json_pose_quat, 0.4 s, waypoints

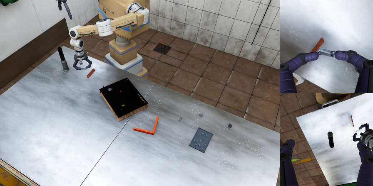R 400 -87 423, 0 0 -100, 0 100 0, 126, tips 0 -74 146, 0 74 147. L 458 138 96, -1 0 -100, 90 -44 0, 30, tips 0 24 130, 0 -22 130. Base. Camera 956 1374 1270, -42 -51 -75, -77 64 0
{"right": {"position": [0.400, -0.087, 0.423], "rotation": [0.001, 0.000, -1.000, 0.000], "gripper": 0.126, "thumb": [0.000, -0.074, 0.146], "index": [0.000, 0.074, 0.147]}, "left": {"position": [0.458, 0.138, 0.096], "rotation": [0.001, -0.848, -0.531, 0.002], "gripper": 0.030, "thumb": [0.000, 0.024, 0.130], "index": [0.000, -0.022, 0.130]}, "base": [0.000, 0.000, 0.000]}

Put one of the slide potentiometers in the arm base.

{"right": {"rotation": [0.001, 0.000, -1.000, 0.001]}, "left": {"position": [0.456, 0.149, 0.096], "rotation": [0.002, -0.843, -0.538, 0.003], "gripper": 0.015, "thumb": [0.000, 0.020, 0.128], "index": [0.000, -0.015, 0.128]}, "base": [0.000, 0.000, 0.001]}
